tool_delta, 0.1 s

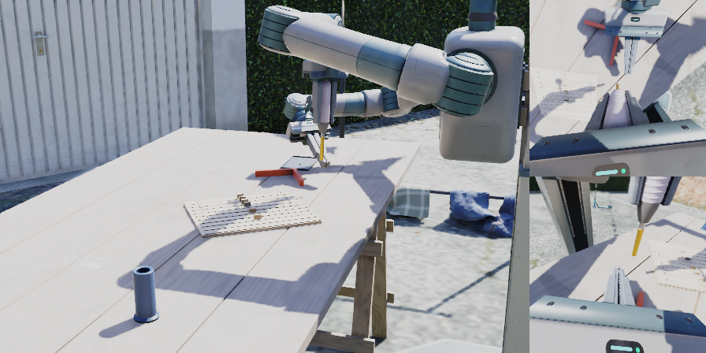R 170 549 1936, 29 50 -82, -94 0 -34, 2. L 161 407 1888, -4 100 -9, 85 8 51, 35. Base. Camera 618, 0 29 96, 100 2 0

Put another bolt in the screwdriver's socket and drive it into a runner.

R502500504500500500498 L515525485491506500465 B500500500
